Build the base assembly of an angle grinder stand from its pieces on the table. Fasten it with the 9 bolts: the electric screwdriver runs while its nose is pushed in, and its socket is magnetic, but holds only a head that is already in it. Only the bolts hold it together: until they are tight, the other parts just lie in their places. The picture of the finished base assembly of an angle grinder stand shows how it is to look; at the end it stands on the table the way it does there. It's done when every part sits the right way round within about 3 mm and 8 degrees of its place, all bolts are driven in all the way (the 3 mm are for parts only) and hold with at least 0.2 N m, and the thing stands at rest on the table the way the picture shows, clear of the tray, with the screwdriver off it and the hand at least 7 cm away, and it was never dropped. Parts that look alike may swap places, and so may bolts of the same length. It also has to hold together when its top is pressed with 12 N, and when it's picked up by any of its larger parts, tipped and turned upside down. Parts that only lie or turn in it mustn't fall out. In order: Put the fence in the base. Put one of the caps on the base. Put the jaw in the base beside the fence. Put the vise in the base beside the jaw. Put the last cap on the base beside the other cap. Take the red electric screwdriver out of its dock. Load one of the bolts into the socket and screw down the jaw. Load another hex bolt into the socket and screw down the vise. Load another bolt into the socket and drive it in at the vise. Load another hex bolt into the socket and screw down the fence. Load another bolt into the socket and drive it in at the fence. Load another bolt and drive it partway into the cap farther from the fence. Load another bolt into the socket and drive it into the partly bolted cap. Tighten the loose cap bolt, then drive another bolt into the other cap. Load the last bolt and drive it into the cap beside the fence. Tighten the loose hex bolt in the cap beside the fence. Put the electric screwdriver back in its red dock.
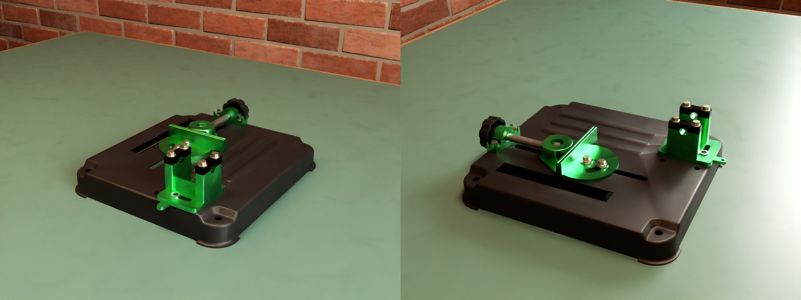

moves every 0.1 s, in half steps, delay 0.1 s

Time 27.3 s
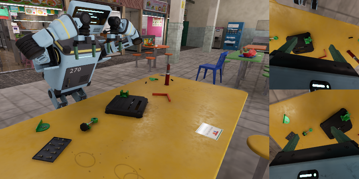C520 R427546499500600500562500579110e374527456 L462546574500600500562500579110e503522631

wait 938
R498502499500500500496
R493508496500502500500e486498496
R486516488498506499487e469494492
R476530479497508498500e447492489
R466544468495512497480e427492487
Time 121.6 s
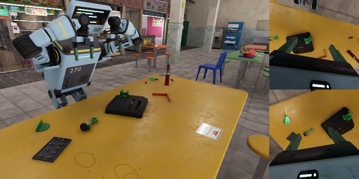C520 R425549497501600499564500577093e371526455 L462546574500600500562500579110e503521631

R456556458495516497500e415500484
R450562452495518497473
R450566452495518497500
R450566452495518497473
R450564452493518496500
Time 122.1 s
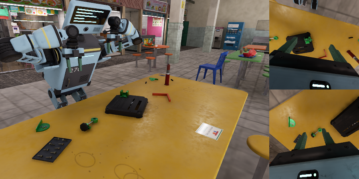C520 R413565485503600494575501566046e349530450 L462546574500600500562500579110e503521631

R449564454492518497480e420538502
R448566456494518498500 Le498502499
R447566453493518496494
R445566449493518496500
R442568450495520497500
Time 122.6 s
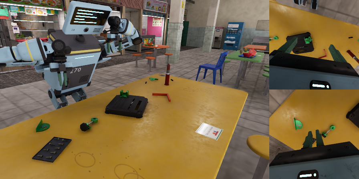C520 R398584472505599487585502552013e327541451 L462546574500600500562500579110e503521631

R444566451493520496500
R444568451492518497500
R447568453492518497500
R451568455493518496500
R451568455493518496500
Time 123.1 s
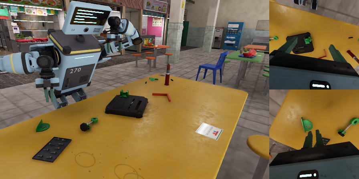C520 R382605457506598480594501534013e302552461 L462546574500600500562500579110e503522631

R452566456495516497500
R459560463495514497500
R469552470497512498500
R480540480497508501500
R489526488
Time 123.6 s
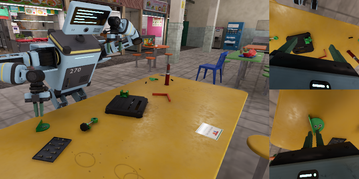C520 R372620447505597475598501522013e293554467 L462546574500600500562500579110e503522631

R497514493498500499500
R499506497
R500502500
hold
hold
R500500500
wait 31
R501504498
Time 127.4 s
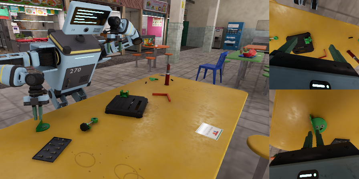C520 R371622446505597475598500522013e293554467 L462546574500600500562500579110e503522631

R499510497
R501518496
R503528492500502500500
R502532489
R501528491
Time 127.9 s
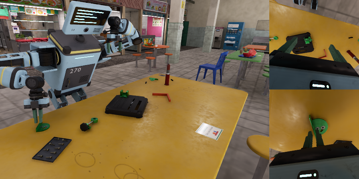C520 R372628445505597475598500521013e295554466 L462546574500600500562500579110e503522631

R499520494
R501510498
R501504498
hold
hold
R500500500500500500487
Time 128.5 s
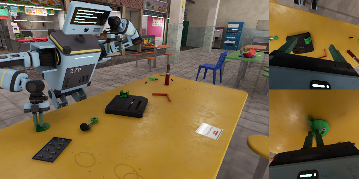C520 R372631444505597475598500521013e296554465 L462546574500600500562500579110e503522631

hold
hold
hold
hold
R500498500
R500492500
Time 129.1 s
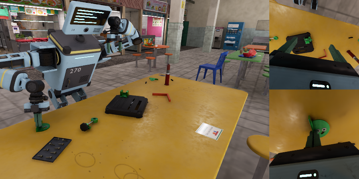C520 R372631444505597475598500521002e296554465 L462546574500600500562500579110e503522631

R500482500
R500470500
R500462500
R500458500
R499466502
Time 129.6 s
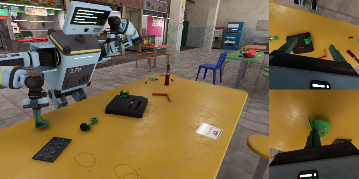C520 R372624444505597475598500521002e294554466 L462546574500600500562500579110e503522631

R499478502
R500490500
hold
hold
hold
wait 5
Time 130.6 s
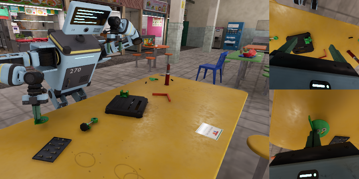C520 R372620444505597475598500521002e293553467 L462546574500600500562500579110e503522631

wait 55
R507500504500498500500
R516500508500496500500
R532500517500492500500
R548498525501488498500
R567494533500482500500
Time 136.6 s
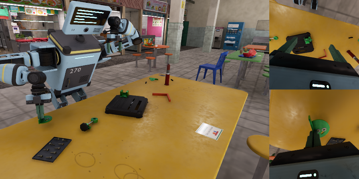C520 R377620447506597475597500526002e296554465 L462546574500600500562500579110e503522631

R582492540500480500500e575498452
R590494545500478500500
R590494545500476500500e592494455
R587498546500478500500
R588494544501478498500
